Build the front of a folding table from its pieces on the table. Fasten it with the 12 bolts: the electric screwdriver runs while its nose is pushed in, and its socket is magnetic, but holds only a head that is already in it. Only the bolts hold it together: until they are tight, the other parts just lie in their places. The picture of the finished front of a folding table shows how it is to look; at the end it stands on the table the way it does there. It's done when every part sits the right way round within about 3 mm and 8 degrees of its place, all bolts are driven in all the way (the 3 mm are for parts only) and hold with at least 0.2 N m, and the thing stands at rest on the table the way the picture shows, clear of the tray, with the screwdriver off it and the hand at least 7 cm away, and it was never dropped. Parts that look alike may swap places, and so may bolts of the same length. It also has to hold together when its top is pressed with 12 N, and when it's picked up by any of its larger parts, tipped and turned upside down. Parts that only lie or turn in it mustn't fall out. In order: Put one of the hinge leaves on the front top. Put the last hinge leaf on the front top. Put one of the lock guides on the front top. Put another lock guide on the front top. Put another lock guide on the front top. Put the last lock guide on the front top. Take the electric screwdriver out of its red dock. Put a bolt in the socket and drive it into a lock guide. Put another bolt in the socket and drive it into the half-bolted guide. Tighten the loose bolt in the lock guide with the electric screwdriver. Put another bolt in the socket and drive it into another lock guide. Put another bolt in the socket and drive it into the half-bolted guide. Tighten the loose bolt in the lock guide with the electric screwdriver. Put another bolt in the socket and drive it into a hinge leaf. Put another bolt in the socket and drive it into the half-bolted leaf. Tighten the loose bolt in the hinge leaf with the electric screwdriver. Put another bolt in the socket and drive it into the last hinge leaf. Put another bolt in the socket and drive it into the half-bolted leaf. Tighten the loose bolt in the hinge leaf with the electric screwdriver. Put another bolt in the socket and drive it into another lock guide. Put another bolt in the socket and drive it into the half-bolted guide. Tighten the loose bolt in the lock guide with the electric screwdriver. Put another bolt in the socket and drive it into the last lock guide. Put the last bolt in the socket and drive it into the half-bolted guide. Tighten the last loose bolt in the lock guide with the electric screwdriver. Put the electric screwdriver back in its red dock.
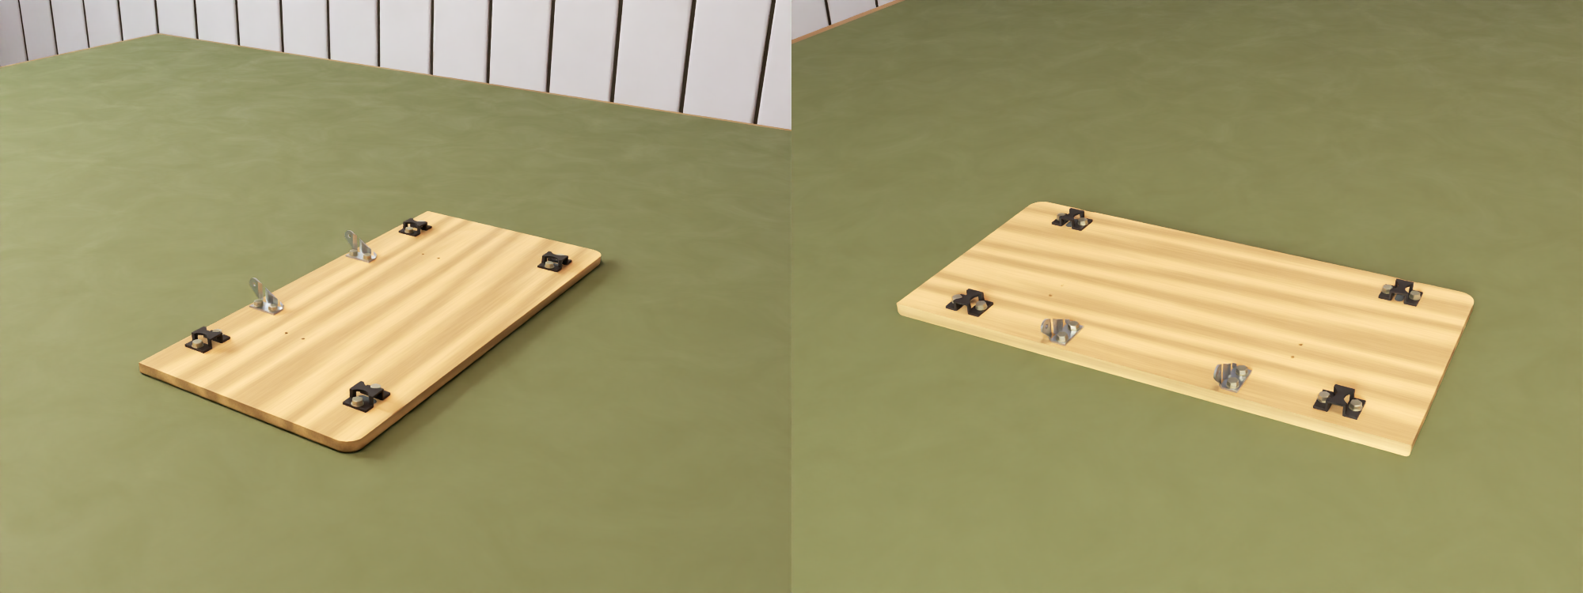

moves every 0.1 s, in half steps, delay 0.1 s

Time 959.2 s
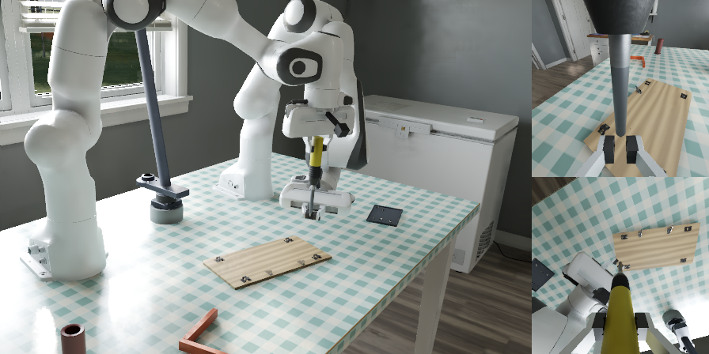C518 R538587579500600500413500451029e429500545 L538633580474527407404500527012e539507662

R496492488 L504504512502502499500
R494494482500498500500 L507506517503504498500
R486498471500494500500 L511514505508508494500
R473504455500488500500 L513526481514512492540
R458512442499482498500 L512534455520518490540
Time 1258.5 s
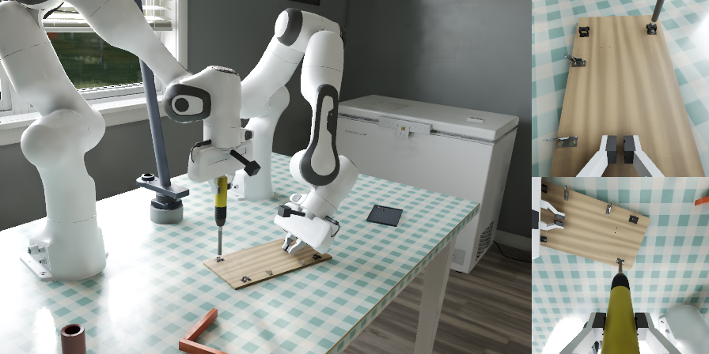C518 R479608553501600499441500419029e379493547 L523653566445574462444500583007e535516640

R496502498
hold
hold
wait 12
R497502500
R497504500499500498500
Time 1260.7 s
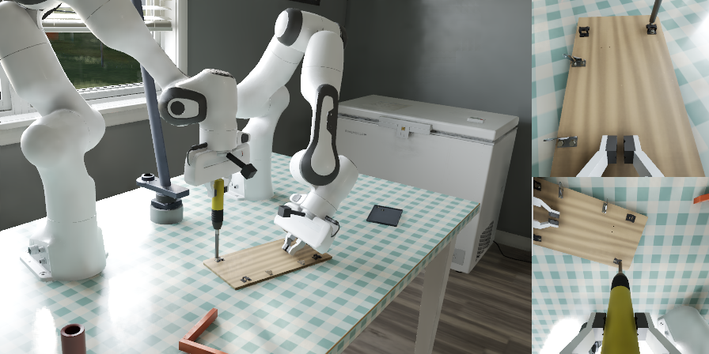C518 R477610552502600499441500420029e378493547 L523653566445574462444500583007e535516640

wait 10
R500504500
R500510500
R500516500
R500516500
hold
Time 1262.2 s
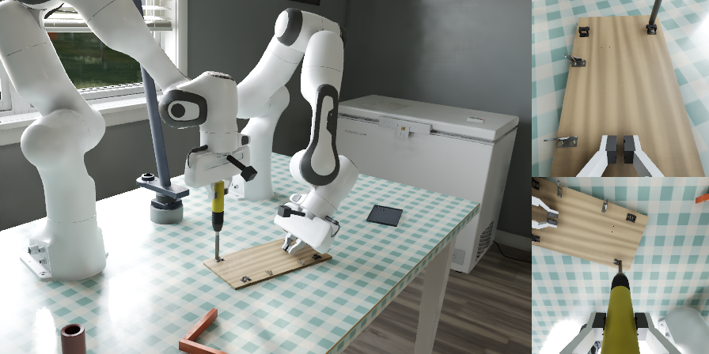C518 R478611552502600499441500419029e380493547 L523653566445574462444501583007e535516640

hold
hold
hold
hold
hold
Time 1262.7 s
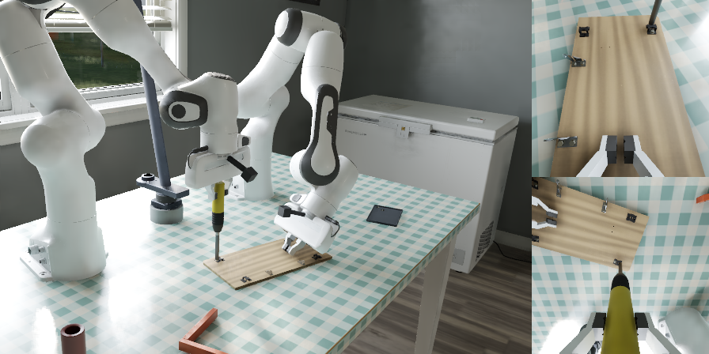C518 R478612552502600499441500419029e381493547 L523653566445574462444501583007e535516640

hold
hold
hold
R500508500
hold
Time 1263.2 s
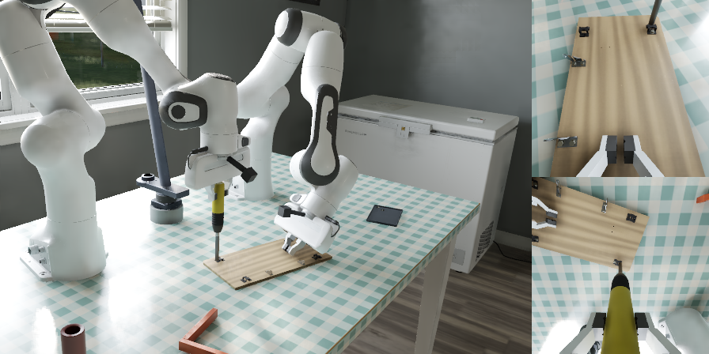C518 R478612552502600499441500419029e381493547 L523653566445574462444501583007e535516640

R499508498
R497508500
R498510501
hold
hold
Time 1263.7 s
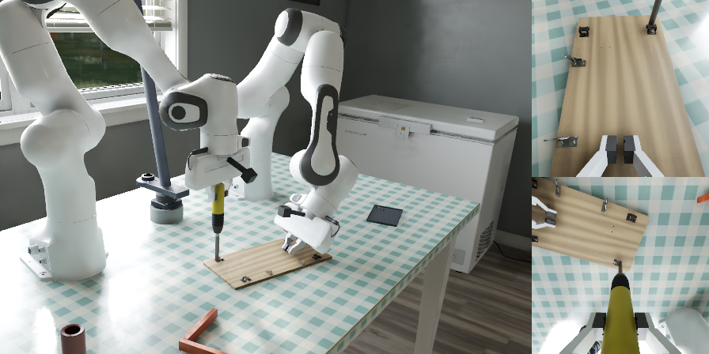C518 R478612552502600498441500419029e381493547 L523653566445574462444501583007e535516640

hold
hold
R499510498
hold
hold
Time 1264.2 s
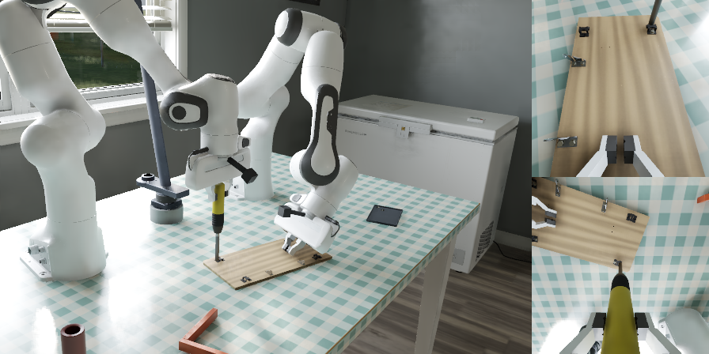C518 R478612552501600499441500419029e382493547 L523653566445574462444501583007e535516640

hold
hold
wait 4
Re504500512
hold
hold
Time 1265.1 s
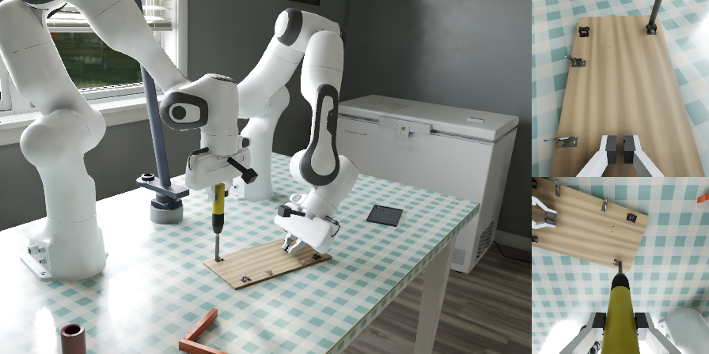C518 R478612552501600499441500419029e382493548 L523653566445574462444501583007e535516640

hold
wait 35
R497506500
R497502500
R497494500
R498486501
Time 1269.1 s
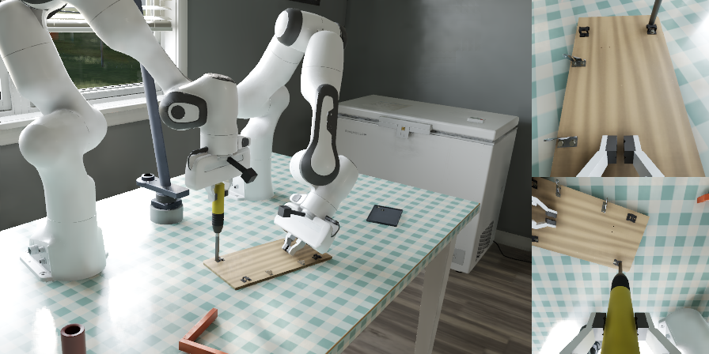C518 R478612552502600499441500419029e381493549 L523653566445574462444501583007e535516640

R500480500
R502470499
R502466499
R500466500 L500508500
R498470501 L499502498
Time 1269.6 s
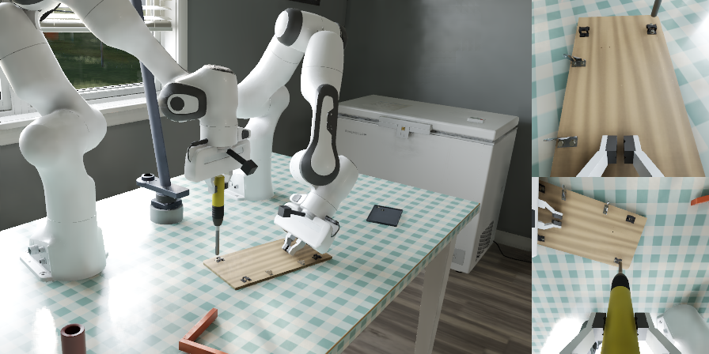C518 R478606552502600499441500419029e375494549 L523653566445574462444501583007e535516640

R500476500 L499492498
R500484500 L504482505503498500500
L516472516511490502500
L531472529518482502504
R500498500 L542478541523476501500
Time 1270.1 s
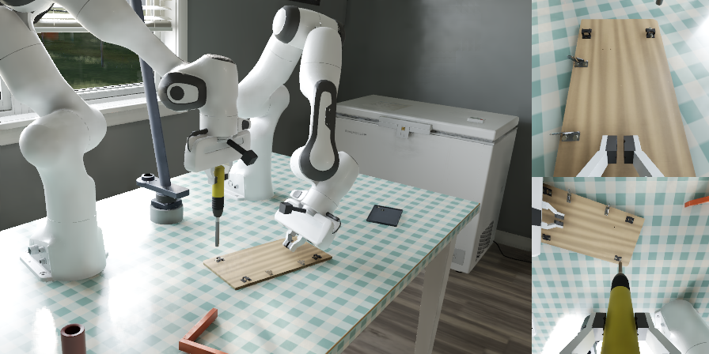C518 R477601552502600499441500419029e371495550 L524650568446575463441497581007e532513642

L546486551524474502500
L551490554524472502500
L551492554524472500500
L553494553524472500500
L551496554524472500500
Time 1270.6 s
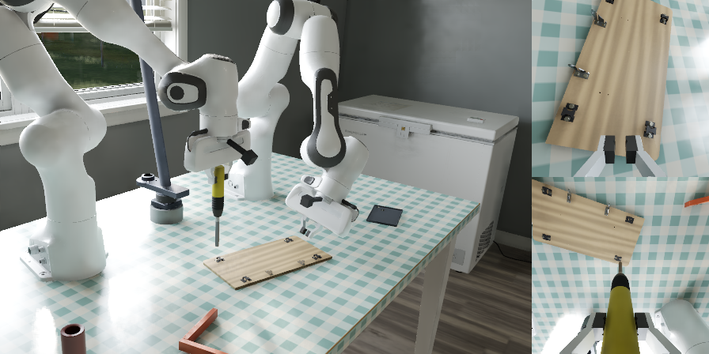C518 R477601552502600499441500419029e371495550 L536646581453582467424481561011e528507649

L552498556522470499500
L553498553522470499500
L554500555522470499500
L553500553520470498500
L552500556520470498500
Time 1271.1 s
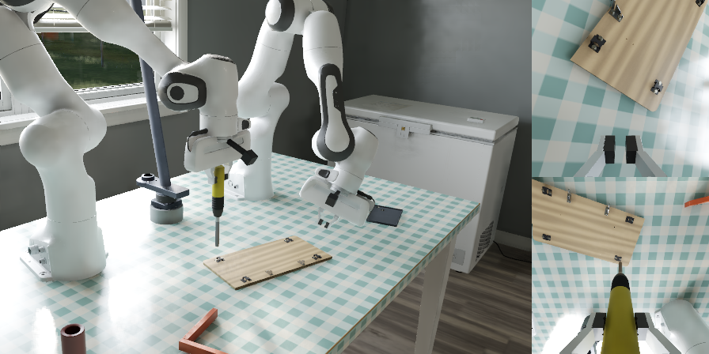C518 R477601552502600499441500419029e371495550 L550645595461588473410470533011e527504654

L553500553520468498500
L555502552519468496500
L552502551519468496500
L551502554519468496500
L551500554516468496500
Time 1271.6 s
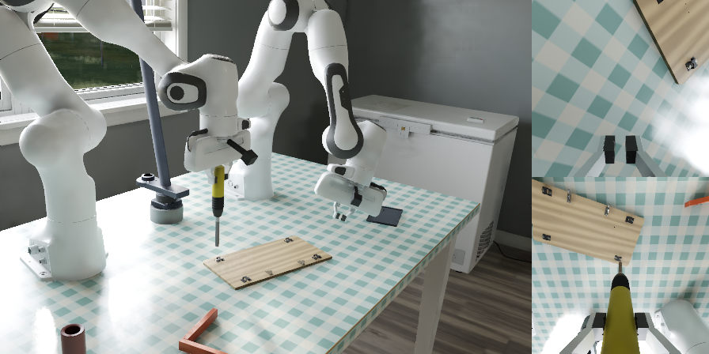C518 R477601552502600499441500419029e371495550 L564646610470593479405469500011e527502658

L553502553516468496500
L555502552515466494500
L555502552515466494500
L555502552515466494500
L552504551515468494500e501506484
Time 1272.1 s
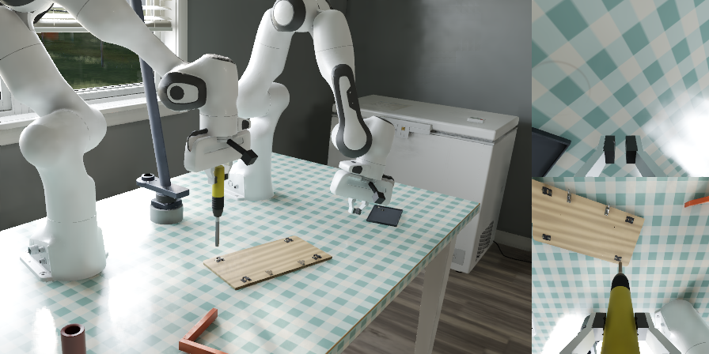C518 R477601552502600499441500419029e371495550 L578646624479597485409475466011e529502660

L549506551513468493500e488510459
L549504551513466493500e478516442
L551502554513466491500e475522434
L551502554513466491500e480528431
L551506554513466491500e485538427
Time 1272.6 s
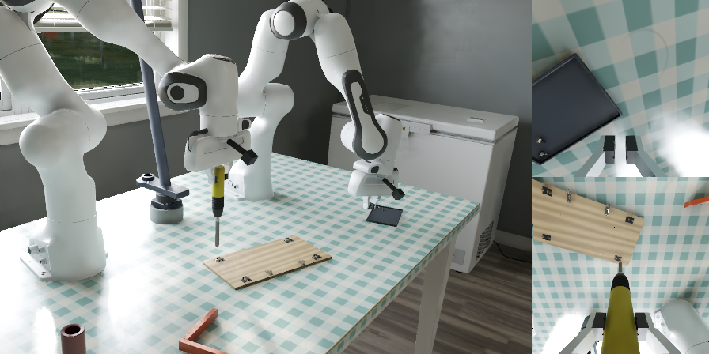C518 R477601552502600499441500419029e371495550 L591647638488599491424485437011e527506650

L552508551510466490500e486548422
L548508549510468490500e486558419
L544508545509470491500e486564422
L536510536507476493500e487564431
L526512526505482494500e490558445
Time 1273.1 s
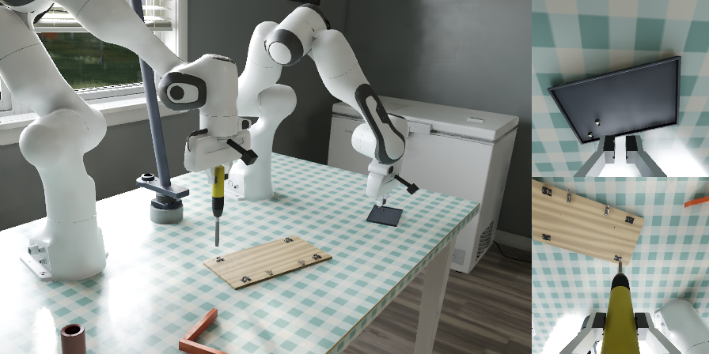C518 R477601552502600499441500419029e371495550 L604648652497600497446496416011e524518631

L516512516504488495500e493542463
L509510509
L504508502
hold
hold
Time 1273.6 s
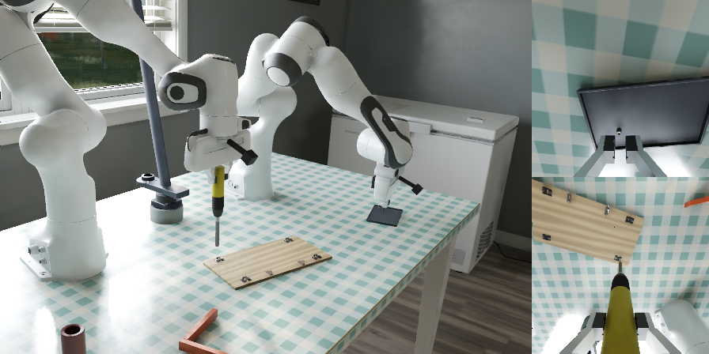C518 R477601552502600499441500419029e371495550 L608651656500600500454500411011e523528622

hold
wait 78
L498502501
L500510503e511500505
L501522504e525496514
L502524503500498500500e533494518
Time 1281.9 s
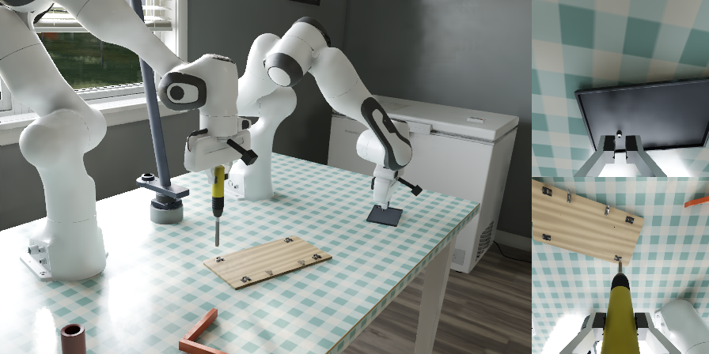C518 R477601552502600499441500419029e371495550 L608652656500600500454500411011e524528623

L502516499
hold
L502502499e504496505
hold
L500500500
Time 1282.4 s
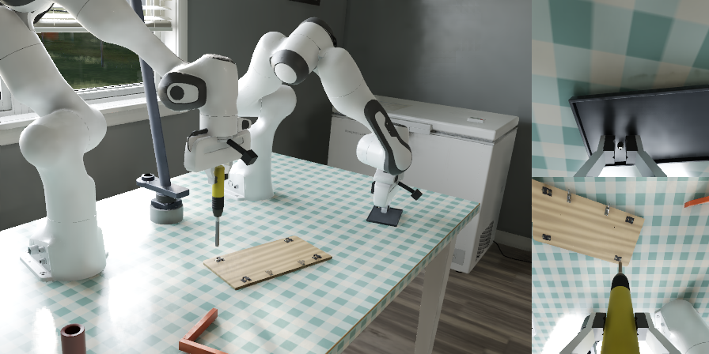C518 R477601552502600499441500419029e371495550 L609656656500600500455500411011e528527625

hold
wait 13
L500500500500500500496
hold
L500500500500500500496
L500500500500500500497
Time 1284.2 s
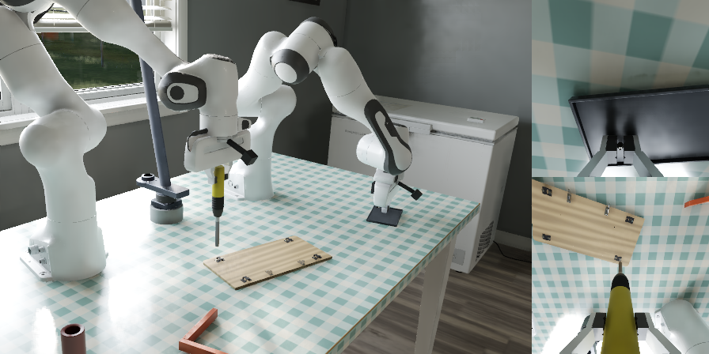C518 R477601552502600499441500419029e371495550 L608656656500600500455500411007e529527625

hold
hold
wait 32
L500496500
L500490500e490500497
L503484498e479508485
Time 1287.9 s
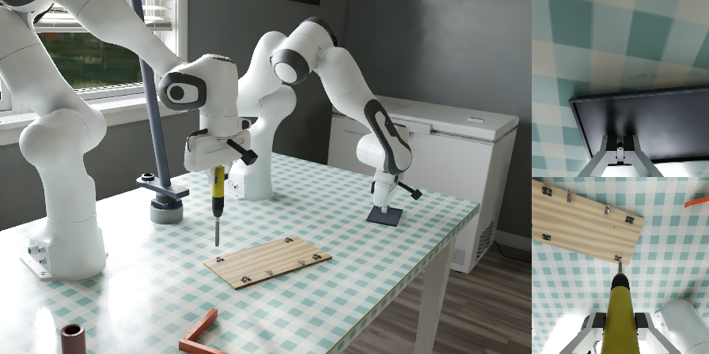C518 R477601552502600499441500419029e371495550 L608656656500600500455500411006e528527626

L506484495e476516478
L513494491500502500500e486522478
L513504491
L508510494
L502508499
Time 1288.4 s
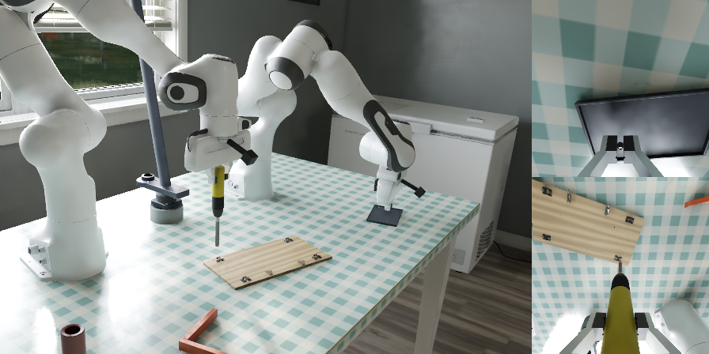C518 R477601552502600499441500419029e371495550 L611653654500600500454500411006e525530621

hold
hold
hold
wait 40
L500504500
L499508498e507500503
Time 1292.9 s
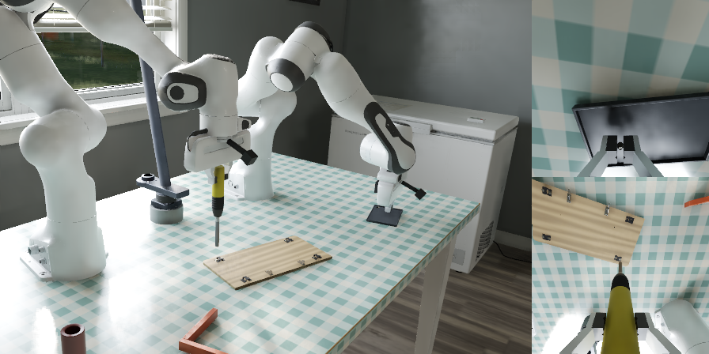C518 R477601552502600499441500419029e371495550 L611654654500600500454500411006e526531621

L499508498
hold
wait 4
L500500500500500500506
hold
hold
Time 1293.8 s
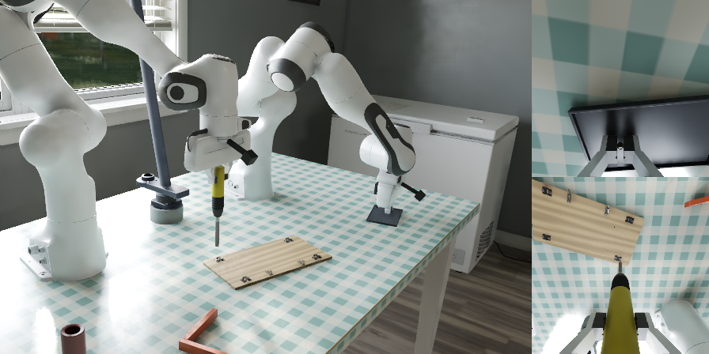C518 R477601552502600499441500419029e371495550 L611656654500600500454500411006e526531621

hold
hold
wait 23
L500498500
L500494500
L500486500e488498497
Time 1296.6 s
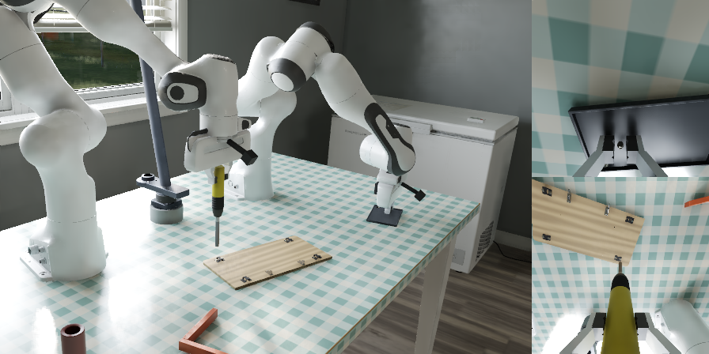C518 R477601552502600499441500419029e371495550 L611655654500600500454500411012e526531621

L497480502e480500492
L490482507
L482490513500500500496
L479496512
L485496506
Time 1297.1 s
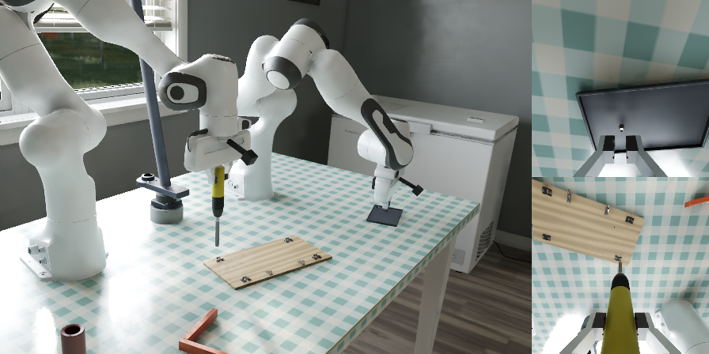C518 R477601552502600499441500419029e371495550 L608652656500600500454500411006e523529621

L492498503
hold
hold
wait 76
L500508500
L498522501e514508499
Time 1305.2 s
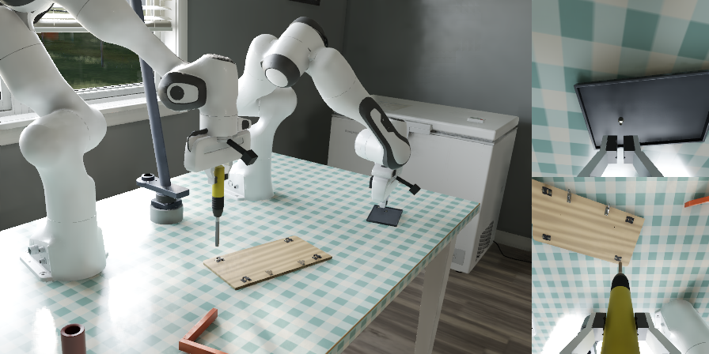C518 R477601552502600499441500419029e371495550 L607652656500600500454500411006e522528622

L498528501
L499518498e514504502
hold
hold
hold
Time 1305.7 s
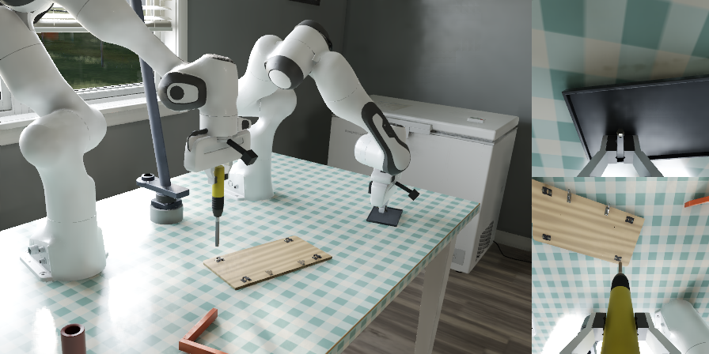C518 R477601552502600499441500419029e371495550 L606656656500600500454500411006e525529622

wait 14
L500502500
L500502500500500500497
hold
hold
hold
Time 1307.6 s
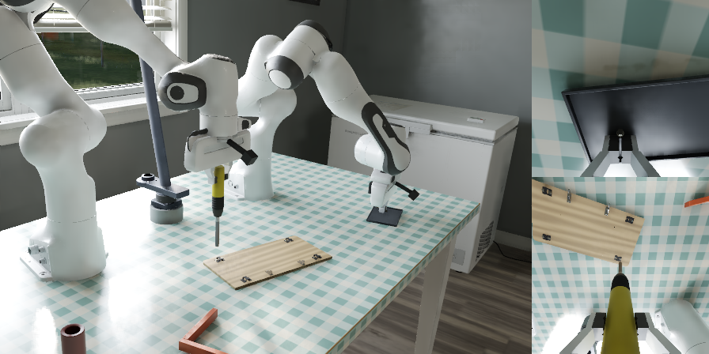C518 R477601552502600499441500419029e371495550 L606656656500600500454500411002e525530622

hold
L500500500500500500497
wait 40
R503498500 L500498500
R506498501 L500494500
R513496505500502500500 L499488498498502501500
R524492510 L498480497497506502500
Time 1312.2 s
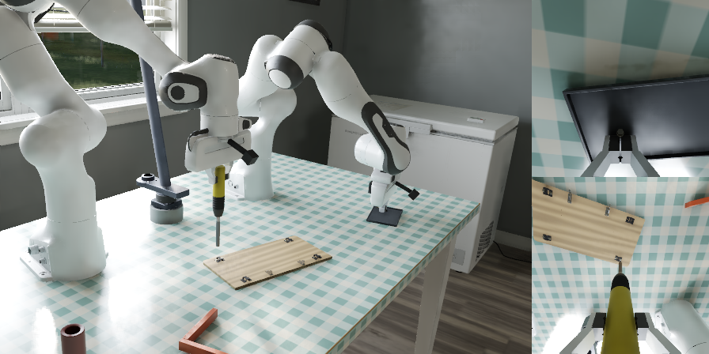C518 R478601552502600499441500419029e372495550 L606656656500600500454500411002e525529622

R540486518500504500500 L494476492494512505500
R556480524 L486476483489518508500
R570476529500506500500 L476476478485524511500
R580470536502506499500 L470478472481528511500
R587468539502508499500 L469480468478530511500
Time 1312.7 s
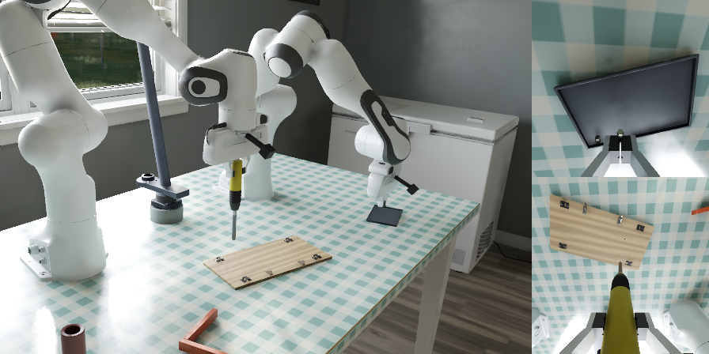C518 R490598557501600498438500422029e383493549 L603650653495600492443491419002e523522627

R590468539502506499500 L468480466478528511500
R588472537502506499500 L468482466477528509500
R591472538502508499500 L468482466477528509500
R591472538502508499500 L467484465476528508500
R590472536502506499500 L466484463475528506500e497478527
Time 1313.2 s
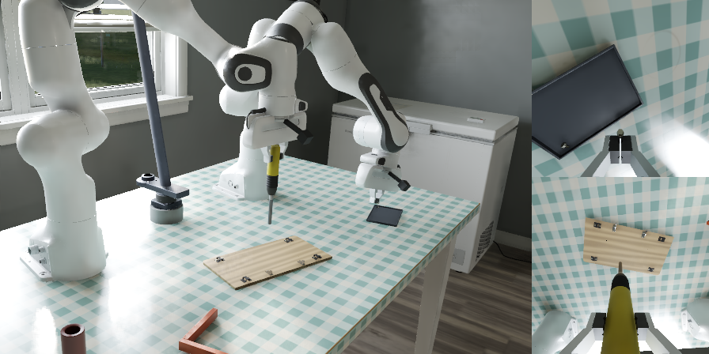C518 R513590568501600499432500426029e404493546 L595645644483595475425471441002e523512637

R582476532500506497500 L464486464475528506500
R573480529502506499500 L465486466474528504500
R556482524502504499500 L468484466472526503500
R539486514 L468486466472524503500
R523492508 L465486466472524503500
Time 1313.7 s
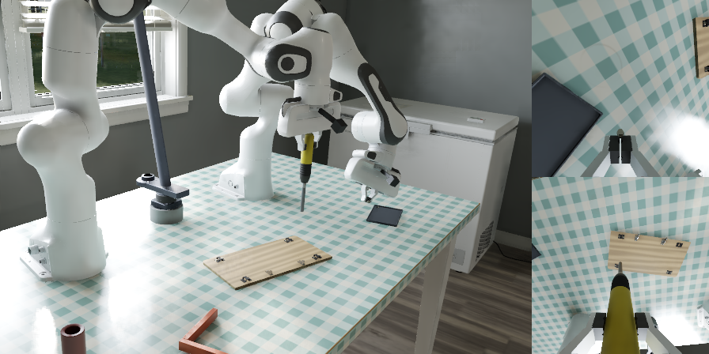C518 R533584576500600500428500430029e423498543 L586641635471587459414458471002e523507645

R513496505500502500500 L464486467471524501500
R507496503 L465484466470524499500
L467486465470522499500
R500498500 L467486465469522498500
L468486466469520498500
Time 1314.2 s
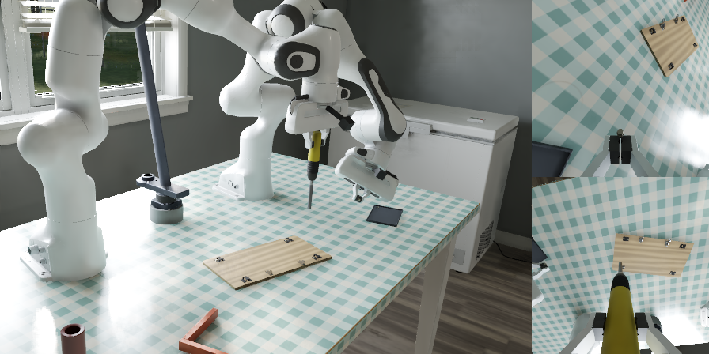C518 R537583577501600500428500431029e426499543 L577637626461574446411455502002e524504650

L467486467470520497500
L465484466468520496500
L465482466467518495500e500502497
L468484466467516495500
L467484467467516495500
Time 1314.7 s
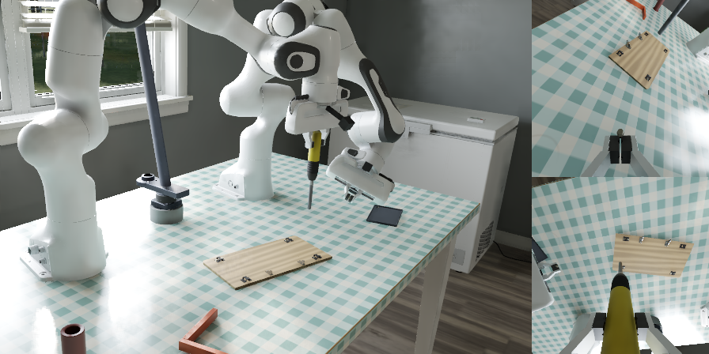C518 R537583577501600500428500431029e426499543 L568633616453559434412464531002e524504651

L468484469467514495500
L468484469467514495500
L469486468465512493500
L471488469468510493500
L473488473471508494500
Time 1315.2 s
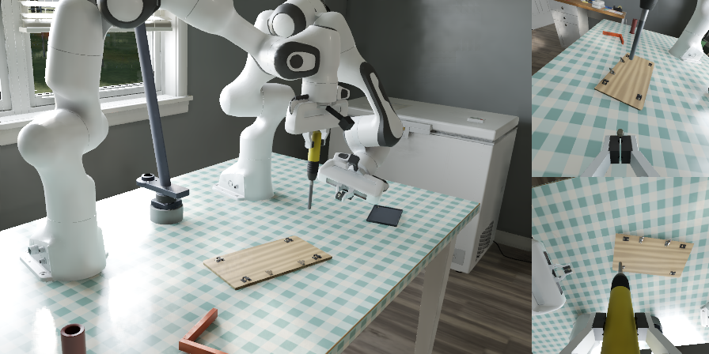C518 R537583577501600500428500431029e426499543 L561629608447542427415481550002e526505650

L478490479477506495500
L483492483480506497500
L486494488486504498500
L491496491490502497500
L495498496494500499500
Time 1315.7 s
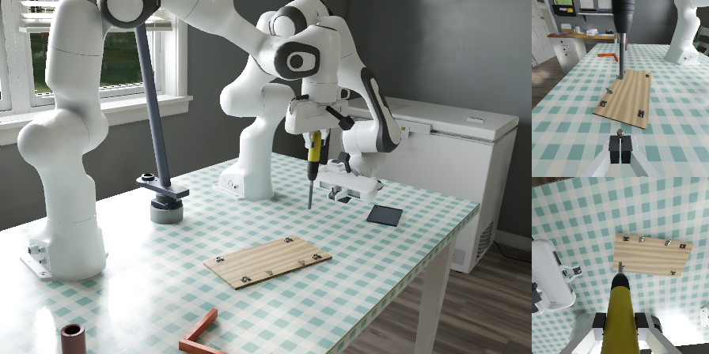C518 R537583577501600500428500431029e426499543 L554626602444528422419499558002e527507648

hold
hold
hold
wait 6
L500502500
L498506497
